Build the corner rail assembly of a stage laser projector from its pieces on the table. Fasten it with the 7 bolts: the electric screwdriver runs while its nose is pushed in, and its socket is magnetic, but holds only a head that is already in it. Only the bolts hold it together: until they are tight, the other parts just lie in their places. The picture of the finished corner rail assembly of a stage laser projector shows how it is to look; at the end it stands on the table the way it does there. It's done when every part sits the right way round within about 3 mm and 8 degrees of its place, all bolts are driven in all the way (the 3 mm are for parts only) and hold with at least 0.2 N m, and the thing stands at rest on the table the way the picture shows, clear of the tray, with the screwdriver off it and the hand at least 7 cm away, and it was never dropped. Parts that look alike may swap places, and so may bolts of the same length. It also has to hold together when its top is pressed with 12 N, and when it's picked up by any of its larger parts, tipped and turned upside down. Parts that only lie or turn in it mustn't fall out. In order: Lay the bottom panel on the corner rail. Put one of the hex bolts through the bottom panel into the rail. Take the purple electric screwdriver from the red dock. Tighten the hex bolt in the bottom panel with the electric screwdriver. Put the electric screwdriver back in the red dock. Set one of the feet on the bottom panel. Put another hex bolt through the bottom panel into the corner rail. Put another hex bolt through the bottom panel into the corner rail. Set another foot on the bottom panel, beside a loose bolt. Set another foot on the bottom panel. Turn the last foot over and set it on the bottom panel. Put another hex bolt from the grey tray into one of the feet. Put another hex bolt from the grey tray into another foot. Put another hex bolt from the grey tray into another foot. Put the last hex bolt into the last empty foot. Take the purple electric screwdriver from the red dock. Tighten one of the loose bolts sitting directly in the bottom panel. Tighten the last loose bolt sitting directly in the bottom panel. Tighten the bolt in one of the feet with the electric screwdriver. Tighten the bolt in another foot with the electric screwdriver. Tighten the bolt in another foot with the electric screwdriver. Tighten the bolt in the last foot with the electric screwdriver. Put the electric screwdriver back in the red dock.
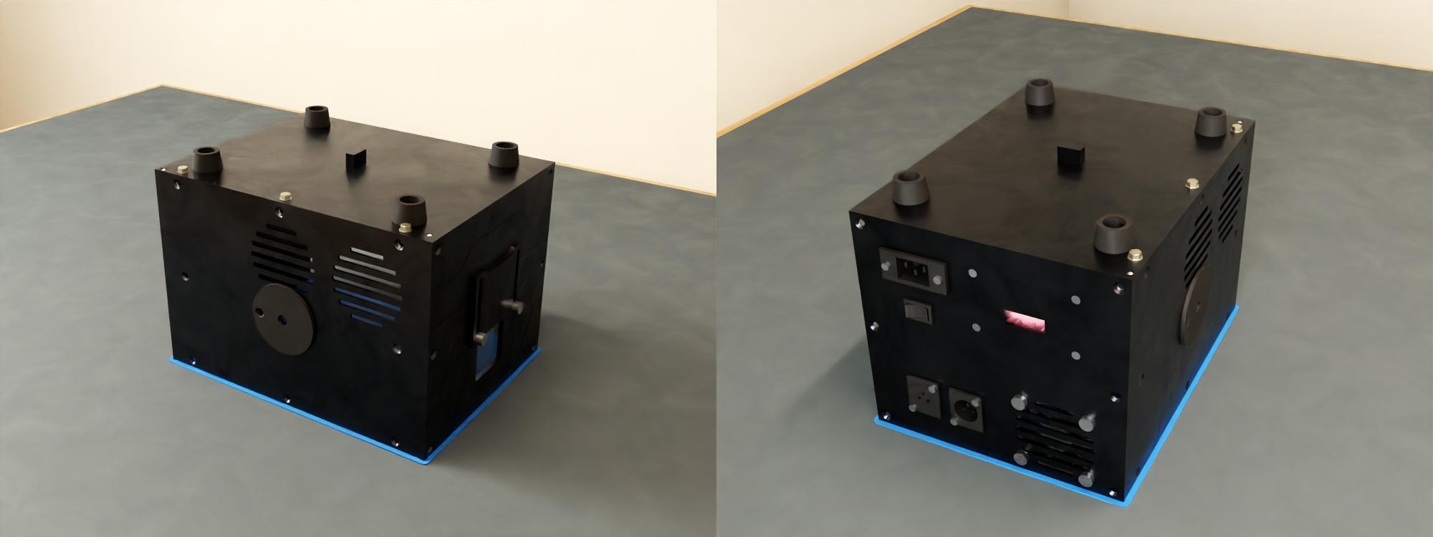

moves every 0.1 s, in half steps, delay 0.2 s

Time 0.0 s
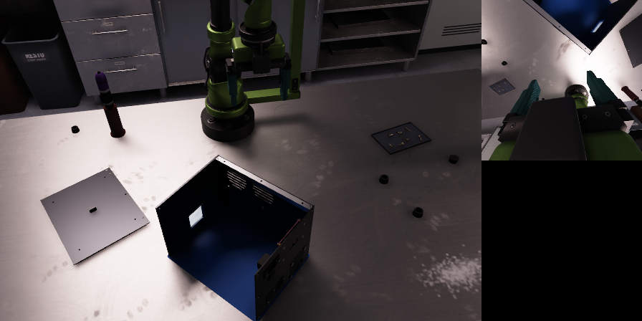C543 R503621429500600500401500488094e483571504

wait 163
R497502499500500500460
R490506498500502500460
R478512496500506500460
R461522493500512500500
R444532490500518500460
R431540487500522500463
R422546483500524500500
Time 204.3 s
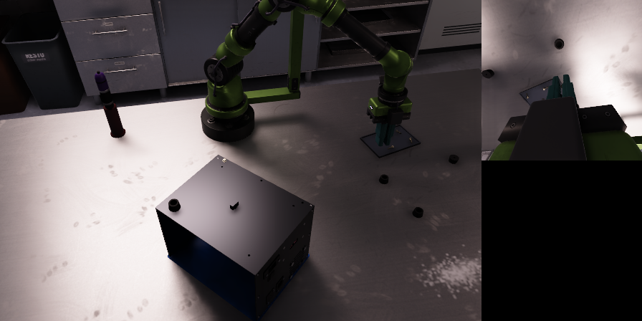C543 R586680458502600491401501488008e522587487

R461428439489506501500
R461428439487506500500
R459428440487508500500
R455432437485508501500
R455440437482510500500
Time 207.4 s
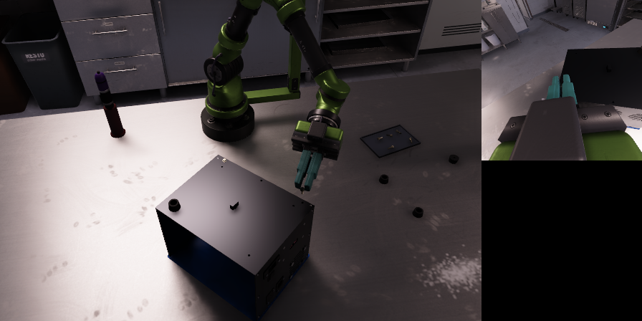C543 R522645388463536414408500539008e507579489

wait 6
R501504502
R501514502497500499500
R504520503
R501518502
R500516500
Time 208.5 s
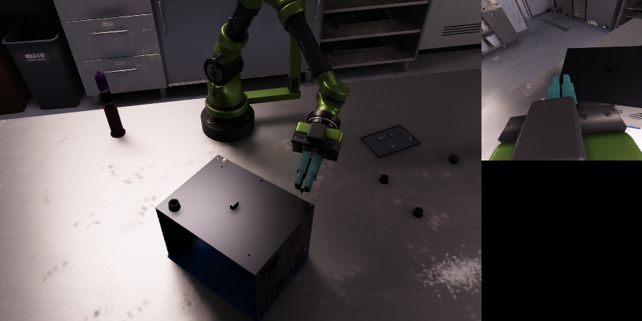C543 R522646388464536414408500539008e508579489

R500512500
R503510501
hold
R500504500
R500504500
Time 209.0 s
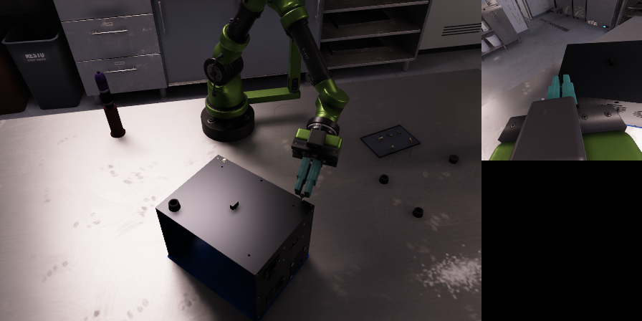C543 R523650388464535414408500539008e510581488

R500504500
R500504500
R499504498
R499504498
R499502498
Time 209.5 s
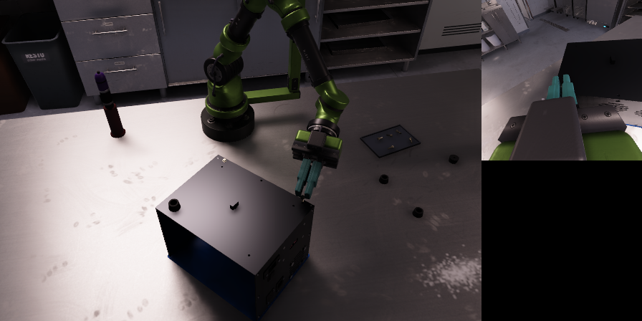C543 R523651388464535414408501539008e511581487

R499504498
hold
R499500498
hold
R496498497
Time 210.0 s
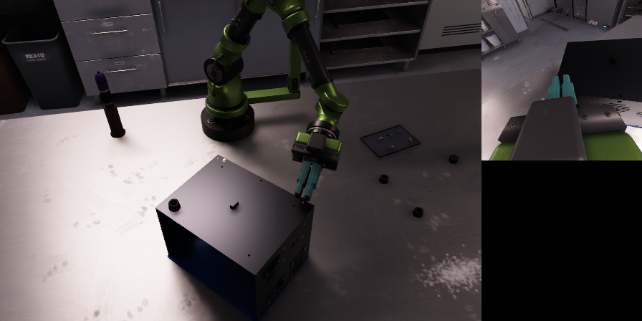C543 R523652388464535414408500539008e511581487

R497500499498502501500
R498500501495502503500
R500500500493500504500
R501500502491500504500
R501500502493500504500
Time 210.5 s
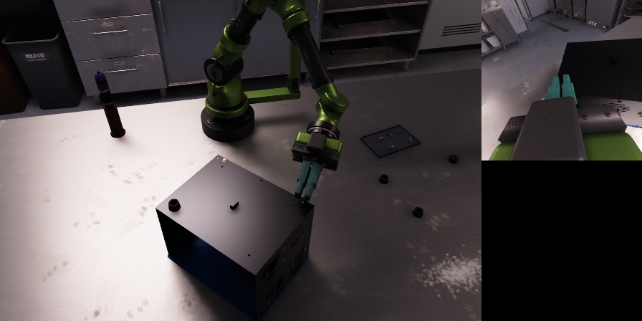C543 R523652388463534414408501540008e512582487

R500502500496500502500
R500500500
hold
hold
hold
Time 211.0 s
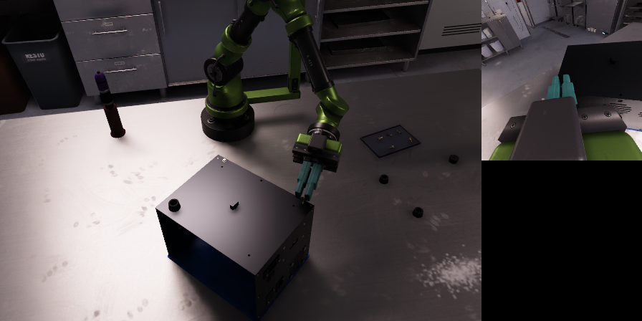C543 R523652388462529412408500539008e513583486

hold
R500500500498500501500
R500502500496500502500
R498504501495500503500
R499502503491500504500
R499502503490500503500
R501502502493500504515
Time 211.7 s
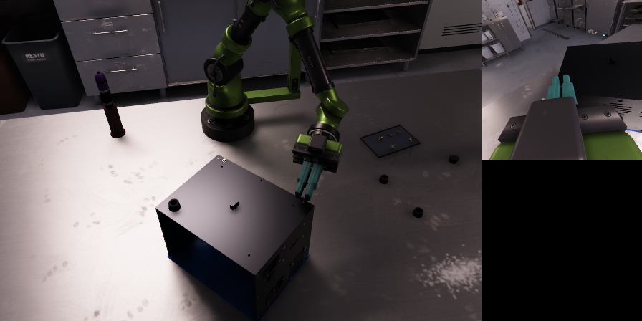C543 R523652388462526411408500539008e514583486

R501502502496500502507
hold
hold
R500500500
R500496500
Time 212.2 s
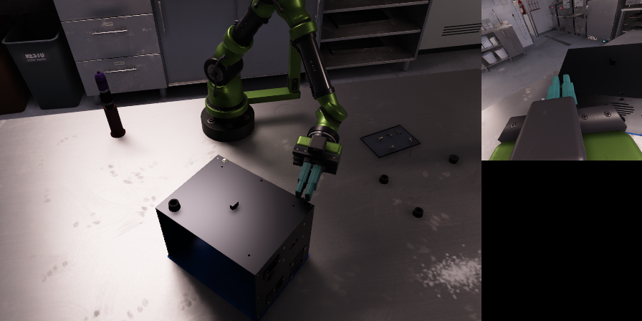C543 R523652388462521410408501539012e517584486

R500492500
R500482500
R501472502
R501470502
R500474500
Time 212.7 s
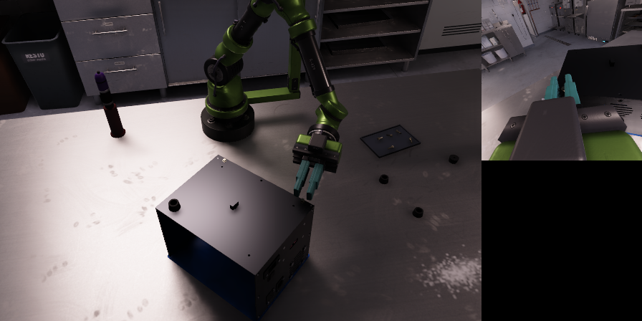C543 R523651389462521410408501539015e516584487

R500484500
R500494500
hold
hold
hold
